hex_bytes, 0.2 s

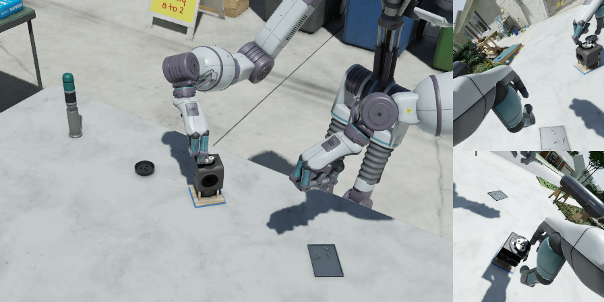R -37 964 1281, 0 100 1, 27 1 -96, 40, tips 22 17 145, 22 99 146, 8 54 92. L 264 867 1024, 0 100 0, 94 0 34, 8, tips 24 -38 133, 26 -78 135, 9 -55 93. Base. Camera 1112, 3 60 80, 100 -5 0

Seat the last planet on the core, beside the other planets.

7F17F8845800800800AAE800800800800800800800800800800800800800800800EF7800800800800800800800800800800800800
